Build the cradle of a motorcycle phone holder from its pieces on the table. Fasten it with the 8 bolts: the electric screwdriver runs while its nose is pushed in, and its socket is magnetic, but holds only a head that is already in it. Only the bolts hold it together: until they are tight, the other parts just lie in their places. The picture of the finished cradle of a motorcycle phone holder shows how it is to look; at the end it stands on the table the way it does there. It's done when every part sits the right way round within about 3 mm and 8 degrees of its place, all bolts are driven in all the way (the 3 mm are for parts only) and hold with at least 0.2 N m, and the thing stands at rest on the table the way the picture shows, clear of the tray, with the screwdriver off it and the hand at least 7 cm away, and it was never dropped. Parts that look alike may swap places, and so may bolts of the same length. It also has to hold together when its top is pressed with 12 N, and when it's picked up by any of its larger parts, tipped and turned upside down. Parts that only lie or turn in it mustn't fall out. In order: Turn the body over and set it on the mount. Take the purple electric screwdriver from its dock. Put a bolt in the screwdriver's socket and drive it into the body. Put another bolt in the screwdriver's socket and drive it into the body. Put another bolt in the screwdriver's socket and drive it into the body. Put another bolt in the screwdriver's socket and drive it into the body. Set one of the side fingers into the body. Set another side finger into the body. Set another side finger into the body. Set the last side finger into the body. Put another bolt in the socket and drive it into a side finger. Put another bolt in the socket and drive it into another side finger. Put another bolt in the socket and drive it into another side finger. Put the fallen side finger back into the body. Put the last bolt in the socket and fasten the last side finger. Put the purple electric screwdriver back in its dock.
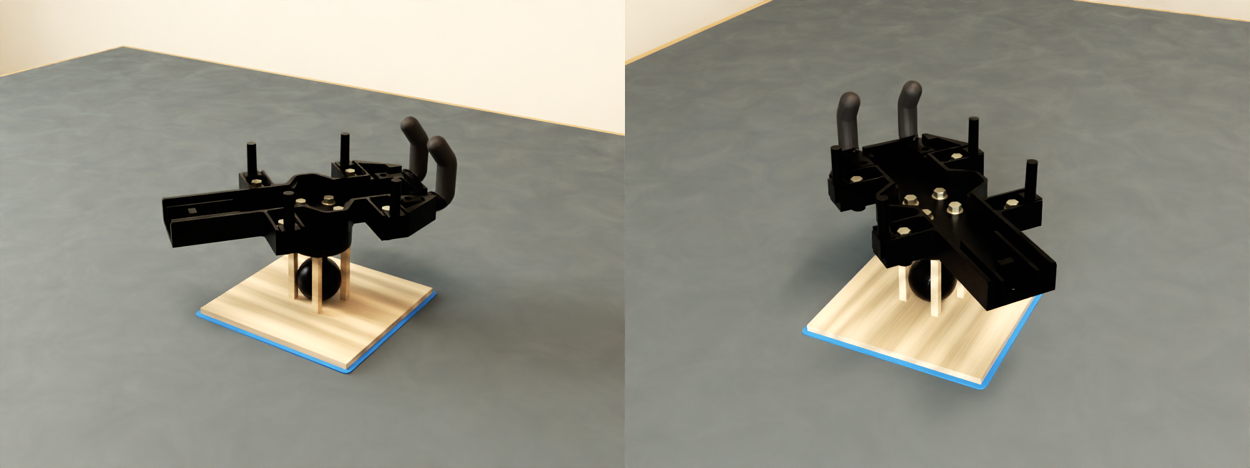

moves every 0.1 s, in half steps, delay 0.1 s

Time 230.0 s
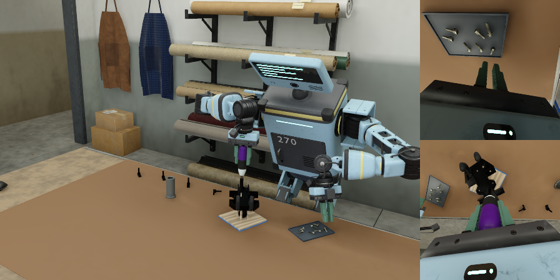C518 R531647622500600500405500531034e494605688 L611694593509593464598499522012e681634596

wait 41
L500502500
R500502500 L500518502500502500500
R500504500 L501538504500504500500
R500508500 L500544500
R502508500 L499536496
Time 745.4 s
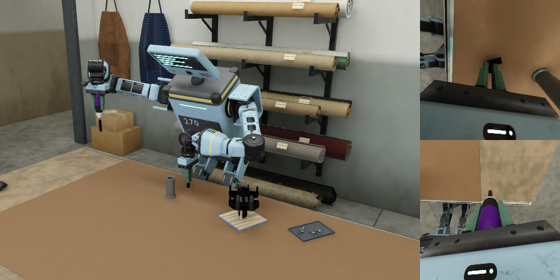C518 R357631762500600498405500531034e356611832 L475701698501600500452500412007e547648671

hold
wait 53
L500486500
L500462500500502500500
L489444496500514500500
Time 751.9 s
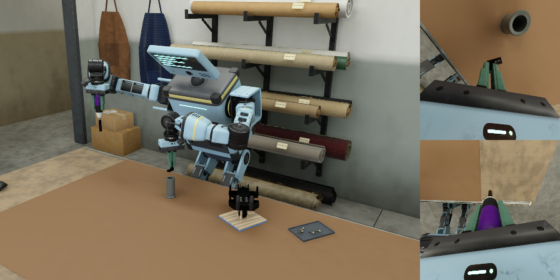C518 R357631762500600498405500531034e356611832 L454678690500600500405500469007e528634670

L429460477500572500500e438464514
L431460477500570502500
L433458476499570502500
L446464482498558500500
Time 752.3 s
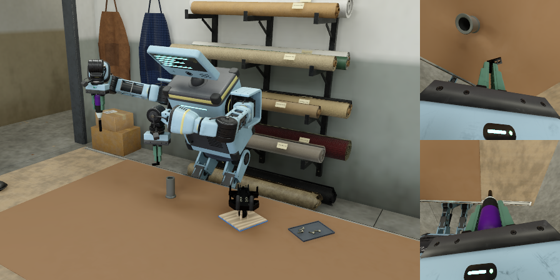C518 R357631762500600498405500531034e356612832 L439670685500600500402500522007e514628673

L460474489498542500500
L478484493499526502500
hold
L500498500500502500500
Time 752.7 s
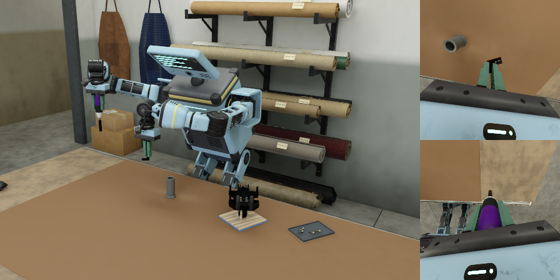C518 R357631762500600498405500531034e356611832 L430664682500600499415500553007e506623676

L500500500
hold
hold
hold
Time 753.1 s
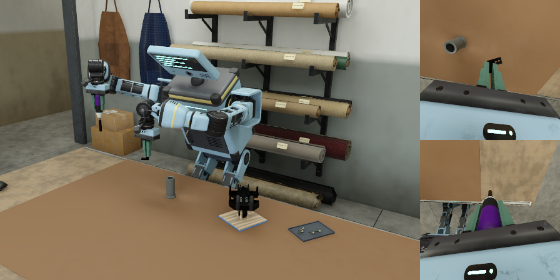C518 R357631762500600498405500531034e356611832 L430663682500600499416500554007e505623677

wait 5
B500502500
B500505500
B500507500
B500510500
B500512500
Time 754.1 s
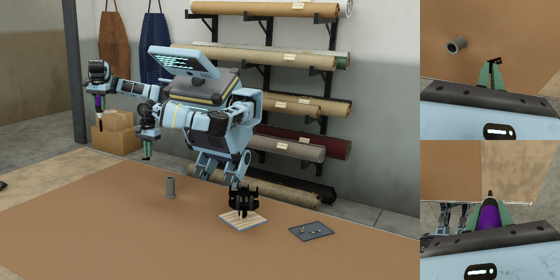C518 R358631761500600498405501531034e358611831 L431663681500600499416500554007e507623676

B500515500
B500517500
B500519500
B500522500
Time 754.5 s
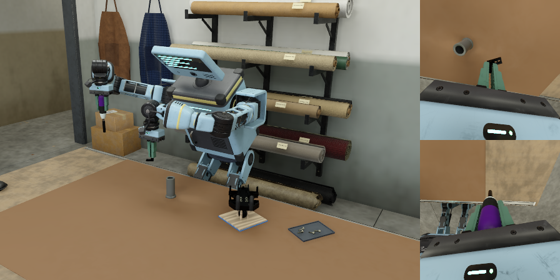C518 R363631758500600498405501531034e363611827 L436663677500600499416500554007e512623672

B500524500
B500526500
B500527500
B500529500
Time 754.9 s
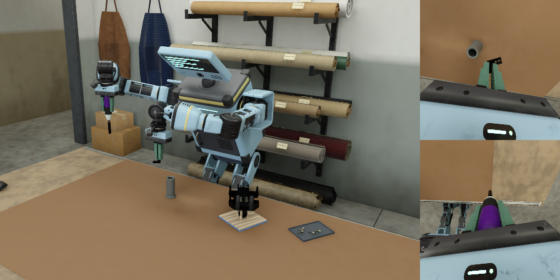C518 R372631752500600498405501531034e371611822 L445663672500600499416500554007e521623667

B500531500
B500533500
B500534500
B500535500
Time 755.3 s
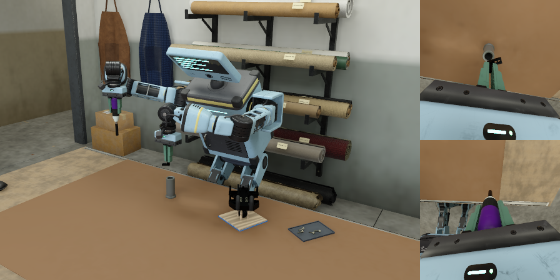C518 R383631745500600498405501531034e383611815 L456663665500600499416500554007e532623659

B500536500
B500537501
B500539501
B500539500
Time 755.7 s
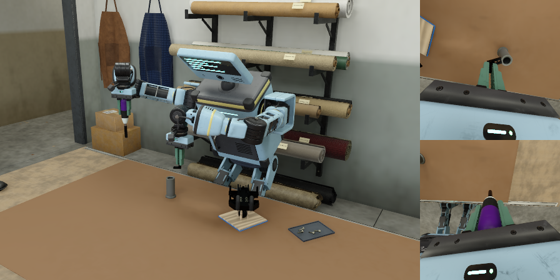C518 R396631736500600498405501531034e396611806 L469663656500600499416500554007e545623651

B500539500
B500540500
B500540500
B500540500
